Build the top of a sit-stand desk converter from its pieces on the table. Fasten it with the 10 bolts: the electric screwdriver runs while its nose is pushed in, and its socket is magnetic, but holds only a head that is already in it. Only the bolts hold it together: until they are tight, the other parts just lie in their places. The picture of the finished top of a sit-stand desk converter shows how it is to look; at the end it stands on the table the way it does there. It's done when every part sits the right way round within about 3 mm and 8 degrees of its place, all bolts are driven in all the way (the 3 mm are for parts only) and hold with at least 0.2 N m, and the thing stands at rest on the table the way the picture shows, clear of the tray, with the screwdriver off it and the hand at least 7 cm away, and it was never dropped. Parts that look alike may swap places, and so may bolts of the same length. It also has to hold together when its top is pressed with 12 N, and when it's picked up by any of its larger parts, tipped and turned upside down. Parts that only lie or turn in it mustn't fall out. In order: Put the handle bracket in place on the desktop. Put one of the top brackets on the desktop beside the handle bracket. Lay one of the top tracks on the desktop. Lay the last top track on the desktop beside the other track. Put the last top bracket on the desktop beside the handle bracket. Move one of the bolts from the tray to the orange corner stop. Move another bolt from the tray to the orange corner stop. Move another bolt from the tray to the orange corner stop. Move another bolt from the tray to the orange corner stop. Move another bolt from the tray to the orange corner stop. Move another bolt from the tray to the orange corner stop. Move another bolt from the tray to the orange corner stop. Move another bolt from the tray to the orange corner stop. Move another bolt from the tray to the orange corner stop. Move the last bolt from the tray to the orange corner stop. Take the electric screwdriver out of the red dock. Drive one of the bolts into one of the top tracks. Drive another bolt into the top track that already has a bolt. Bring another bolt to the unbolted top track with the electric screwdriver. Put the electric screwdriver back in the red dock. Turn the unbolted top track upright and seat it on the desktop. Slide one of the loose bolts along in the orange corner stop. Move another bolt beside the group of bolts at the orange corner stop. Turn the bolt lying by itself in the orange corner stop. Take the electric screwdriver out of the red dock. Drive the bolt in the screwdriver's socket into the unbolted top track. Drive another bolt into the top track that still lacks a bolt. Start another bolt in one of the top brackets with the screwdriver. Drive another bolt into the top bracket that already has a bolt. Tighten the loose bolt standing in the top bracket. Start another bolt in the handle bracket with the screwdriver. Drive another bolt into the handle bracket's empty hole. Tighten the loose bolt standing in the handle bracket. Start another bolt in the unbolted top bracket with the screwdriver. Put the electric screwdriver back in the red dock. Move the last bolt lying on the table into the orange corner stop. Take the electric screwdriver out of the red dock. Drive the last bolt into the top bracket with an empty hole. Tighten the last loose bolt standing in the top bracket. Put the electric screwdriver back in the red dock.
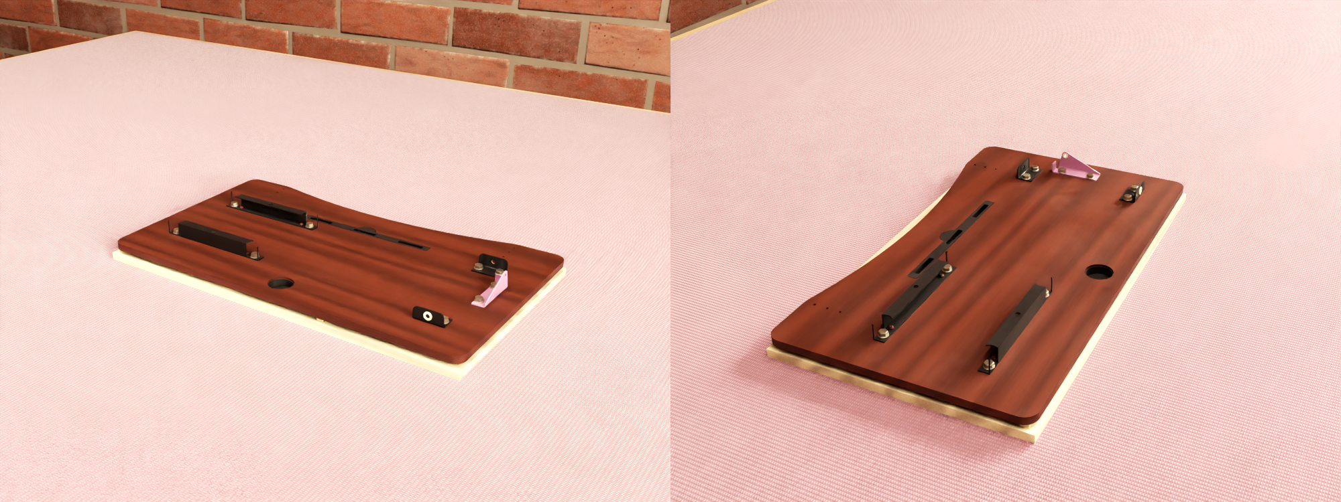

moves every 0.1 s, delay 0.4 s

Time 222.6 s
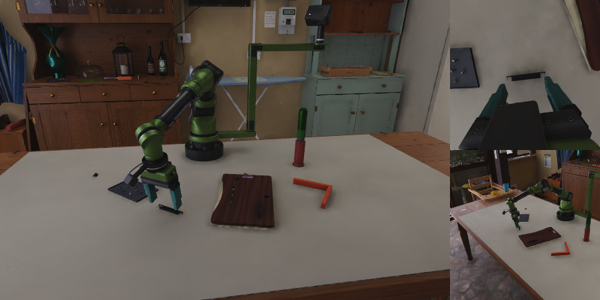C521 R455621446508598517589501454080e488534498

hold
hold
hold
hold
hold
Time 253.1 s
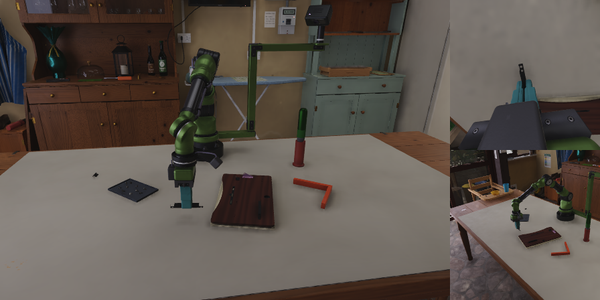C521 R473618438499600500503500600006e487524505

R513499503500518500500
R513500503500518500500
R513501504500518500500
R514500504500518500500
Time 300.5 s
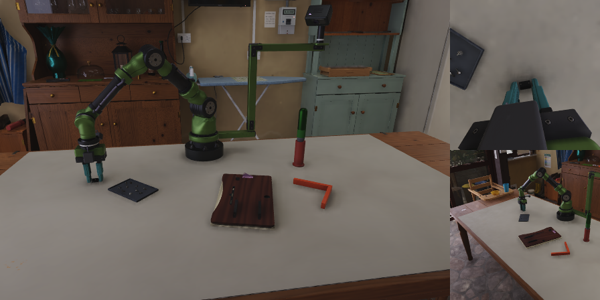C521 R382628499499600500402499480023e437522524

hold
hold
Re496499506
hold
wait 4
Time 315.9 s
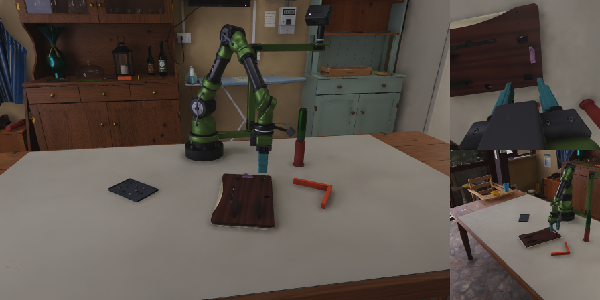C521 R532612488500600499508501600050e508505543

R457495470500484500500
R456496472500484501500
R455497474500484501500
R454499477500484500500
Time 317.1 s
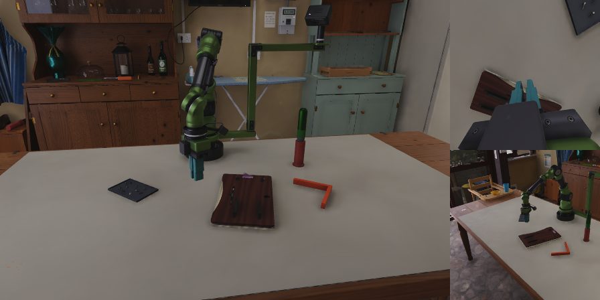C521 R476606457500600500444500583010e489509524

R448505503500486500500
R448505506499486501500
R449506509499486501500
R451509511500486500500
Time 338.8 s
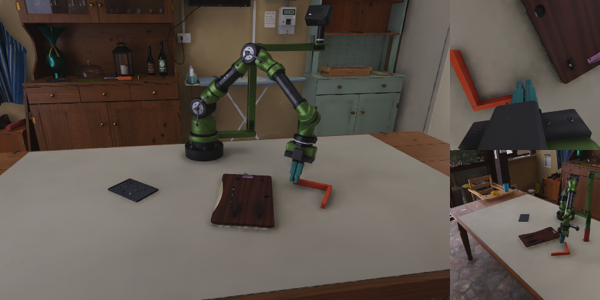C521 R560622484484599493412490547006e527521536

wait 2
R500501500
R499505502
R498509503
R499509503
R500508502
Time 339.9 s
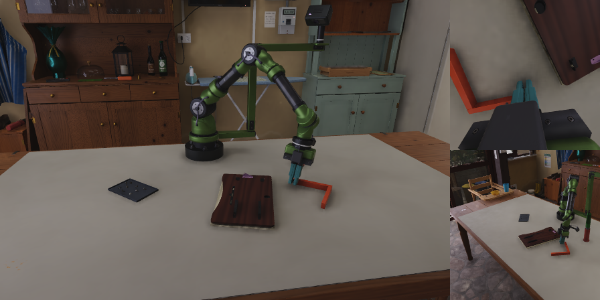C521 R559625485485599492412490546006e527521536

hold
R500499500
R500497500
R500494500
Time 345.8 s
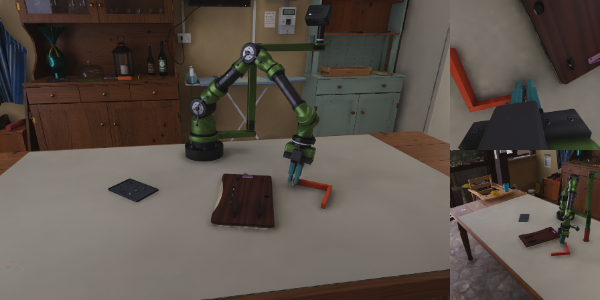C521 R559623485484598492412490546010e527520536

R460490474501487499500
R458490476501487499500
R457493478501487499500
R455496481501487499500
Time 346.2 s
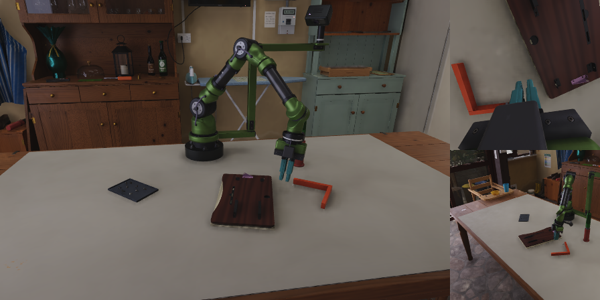C521 R548617477487599491407490535010e520516534

R454497483501487499500
R453497485501487499500
R451497489502487499500
R450497491501487499500
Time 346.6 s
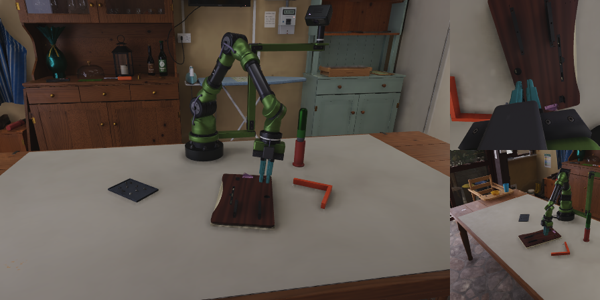C521 R529614467490599491402492516010e509512530

R450498493501486499500
R451498494502486499500
R452500497502486500500
R451501500502486500500
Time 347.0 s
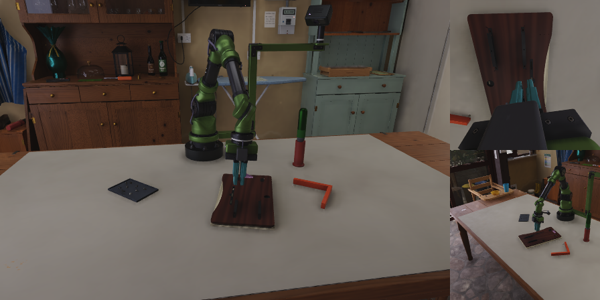C521 R508613461494599491400494496010e497509527

R451501504502486500500
R451502507502486500500
R451503509501486500500
R452503512501486500500
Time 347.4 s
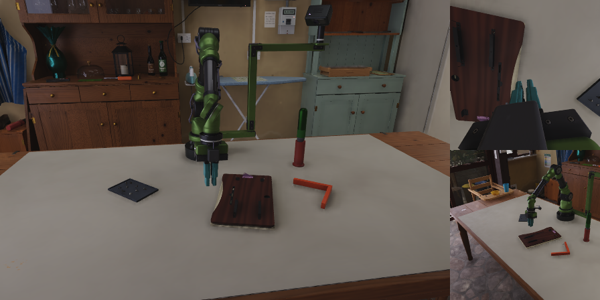C521 R486612460497600493403495474010e487507525

R453505515502485500500
R453506517502485500500
R455508519502486500500
R458509519502487501500
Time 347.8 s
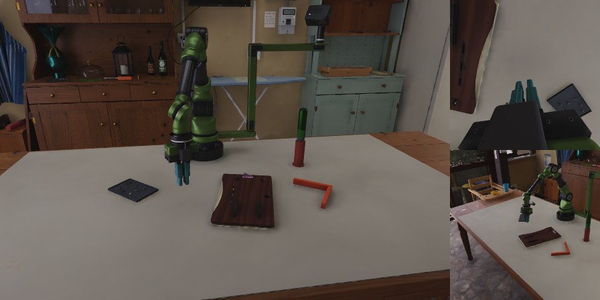C521 R464613464499600495411497455010e477507526

R465510517502488501500
R474511514502491501500
R484512510501494500500
R492511506500497500500
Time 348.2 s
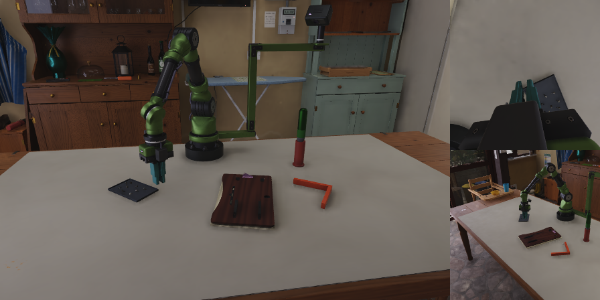C521 R444616472500600498423499436010e467507527

R497506502
R499502501
hold
hold
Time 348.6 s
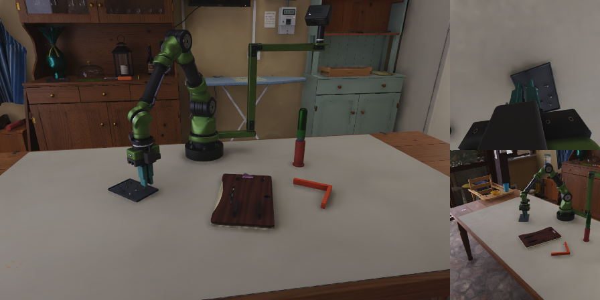C521 R434621478500600500431500427010e461509526

hold
hold
hold
hold
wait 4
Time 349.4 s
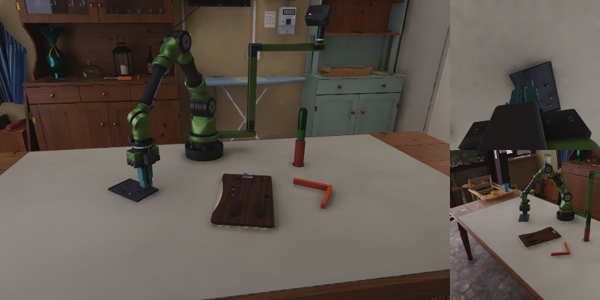C521 R434622478500600499431499427010e460509526

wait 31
R497502503
R493505507
R491507509
R491507509
R493507506
R497507503
R499506501
R499505500
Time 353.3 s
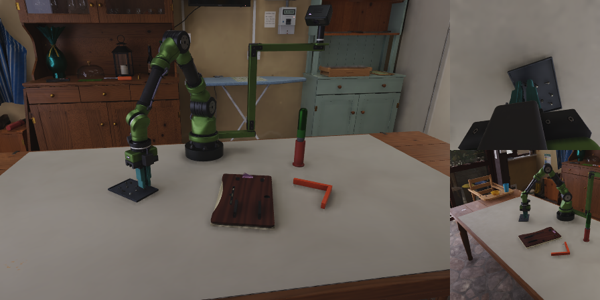C521 R431624480500600499431499427010e459509526

hold
R500501500500500500497
hold
R501500500500500500504
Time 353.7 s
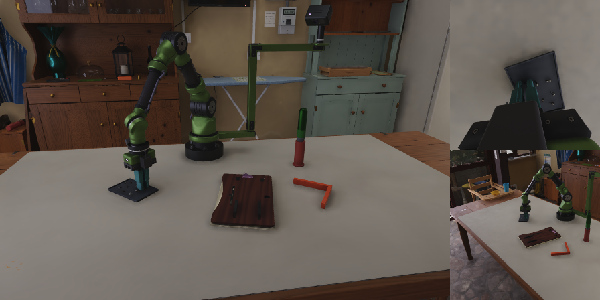C521 R429627482500600499432499427010e457510525

hold
hold
hold
hold
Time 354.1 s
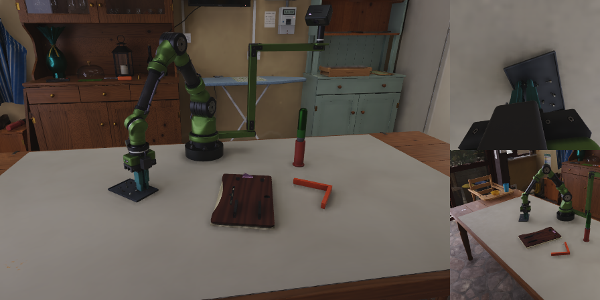C521 R429628482500600499432499427010e457511524

hold
hold
Re496500502
hold
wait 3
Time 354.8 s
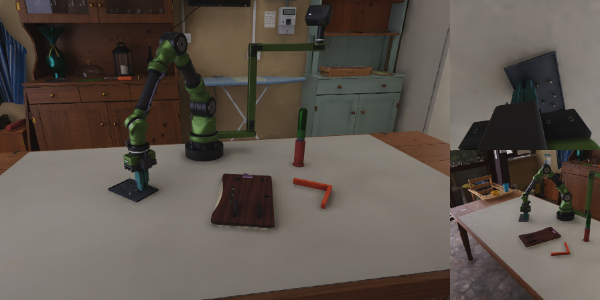C521 R429628482500600499432499427006e457511524

R500499500
R500495500
R501491499
R507490496
R515490491
R525491485500501500500
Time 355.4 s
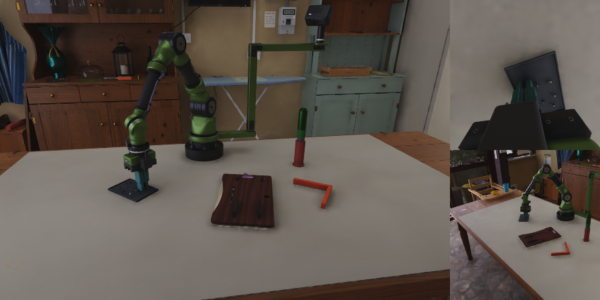C521 R429627482500600499432499427006e456511525

R535492480
R541493479500502500500
R545495481
R548497483500502500500
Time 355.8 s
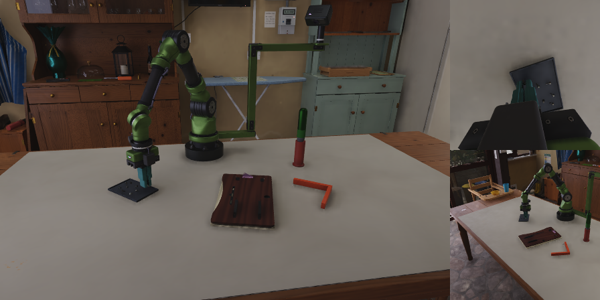C521 R434623479500600499431499427006e459509527

R550498486
R552498490500502499500
R552498493
R552498496500502500500
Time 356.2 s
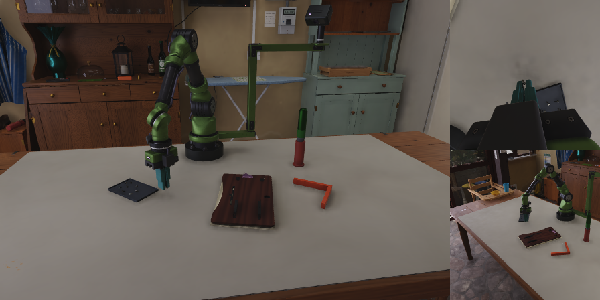C521 R452620470499600499430499429006e466508524

R552499498
R551500501500501500500
R551500503500502499500
R551500506
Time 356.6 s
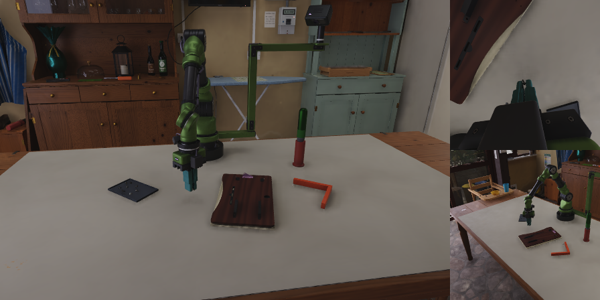C521 R475619466500600499428499431006e475508523

R551500510500501500500
R550500513500502500500
R549500514
R548501518500501500500
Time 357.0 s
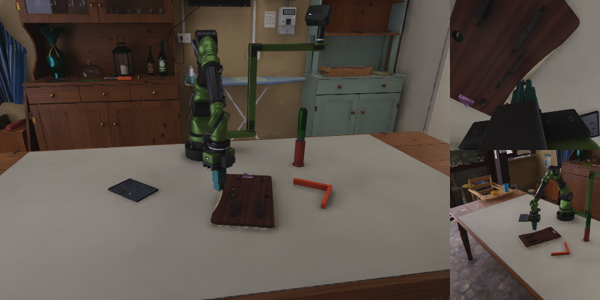C521 R498619466500600499426499433006e485509522

R548501522500502500500
R547502526
R545502528500501499500
R542502529500502499500
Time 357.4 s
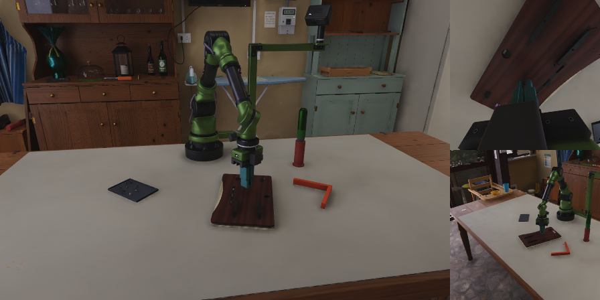C521 R520619471500600499424499435006e494510523

R540502529
R534504528500501500500
R527505525
R518505517
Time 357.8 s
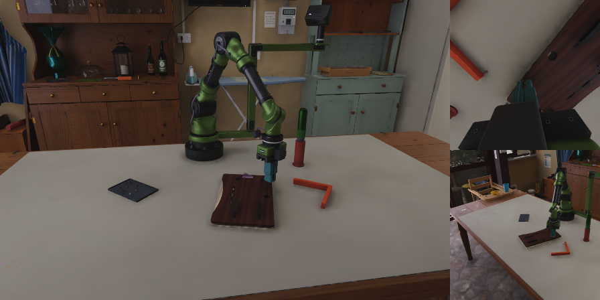C521 R541620483500600499423499437006e503510527

R511505510
R505504504501501500500
hold
R500500500
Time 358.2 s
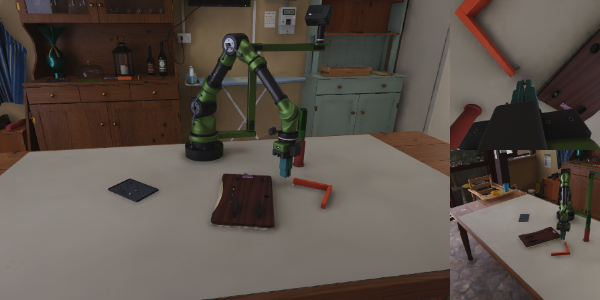C521 R555622494500600499422499438006e510512531

hold
hold
hold
hold
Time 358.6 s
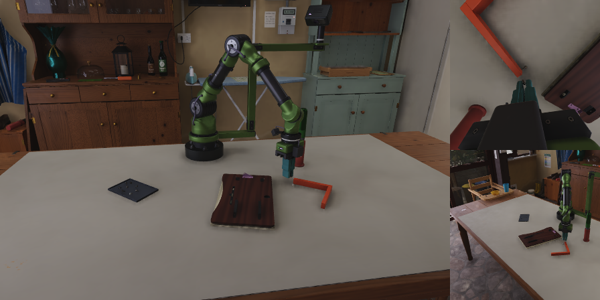C521 R557623496500600500421500439006e512513531

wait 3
R501503499
R502508499
R502510499
R502510499
R501508499
R501505499
R500503500
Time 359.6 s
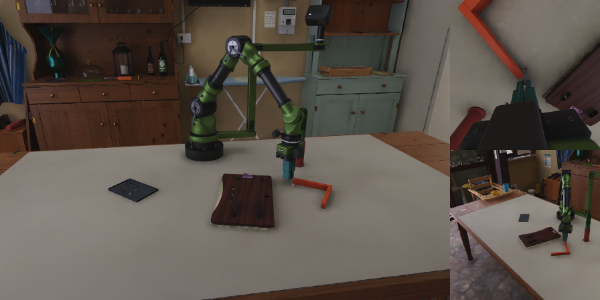C521 R557625495500600500421500439006e513513530

R500501500500500500515
R500500500500500500504
R500500500
hold
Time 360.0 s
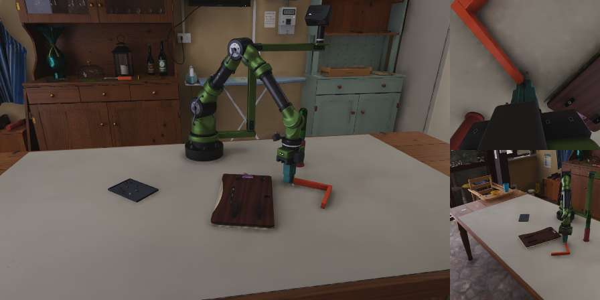C521 R558628495500600500421500439006e515515529

hold
hold
hold
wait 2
R500498500
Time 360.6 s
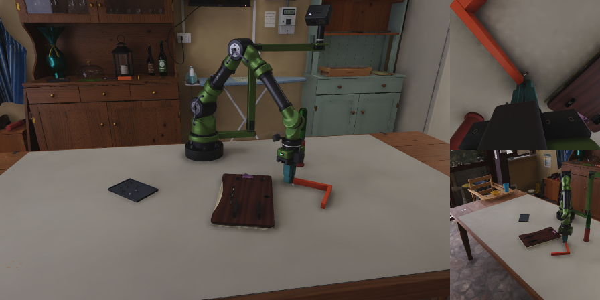C521 R558628495500600500421500439010e515516529

R500495500
R500493500
R500494500
R500496500
hold
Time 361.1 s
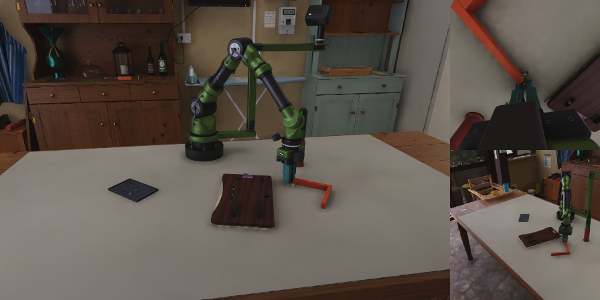C521 R558628495500600500421500439010e515515529

R500500500
hold
hold
hold
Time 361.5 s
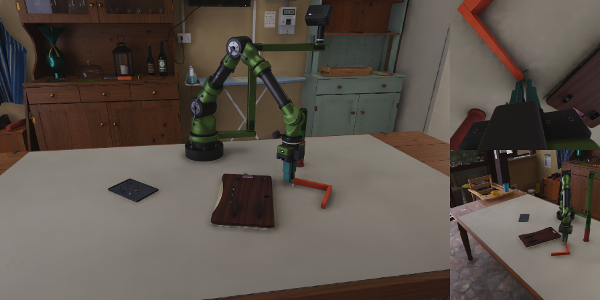C521 R558626495500600500421500439010e514514530

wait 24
R499496498
R496490496
R490486489499500499500
R482486481499499499500
R474487474499499499500
R466489469498499499500
R461491467498499499500
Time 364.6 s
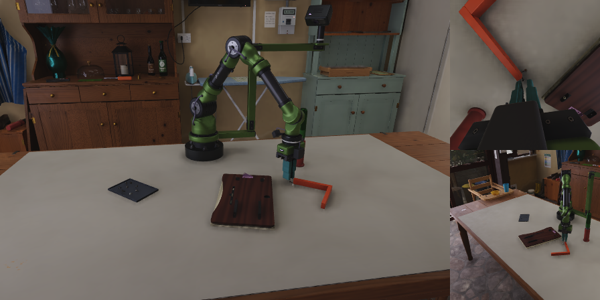C521 R557623494500600500421500439010e512513530

R458492469498499499500
R457493471498500499500
R456495472498500499500
R454496475498499498500
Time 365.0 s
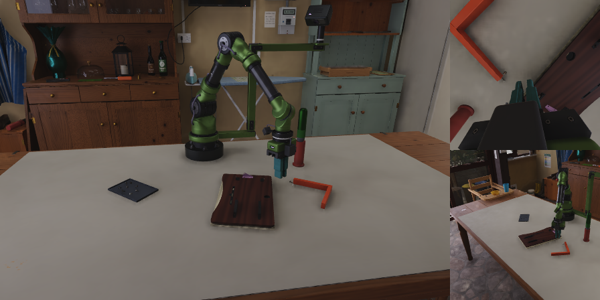C521 R546618484502600497422500438010e505510529

R453496479498499498500
R452496483498499499500
R451497485498499499500
R450498486498499499500
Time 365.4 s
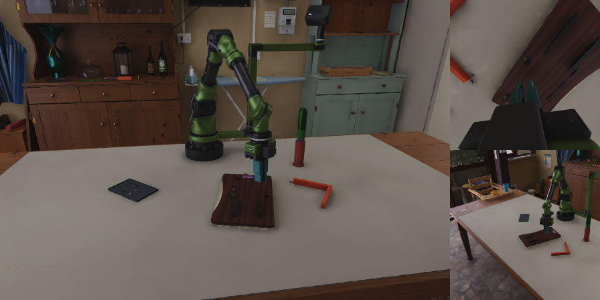C521 R527615471504600495422499437010e495508526

R449499489498499499500
R448499493499499499500
R448499496499499499500
R448500499498499499500
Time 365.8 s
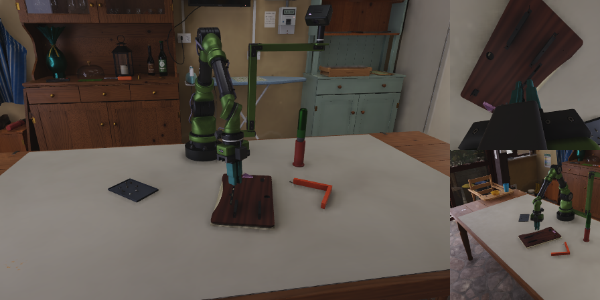C521 R505613463506599492423500436010e485507526

R449501502498500498500
R449501505498499498500
R449501508498499499500
R449502511498499499500
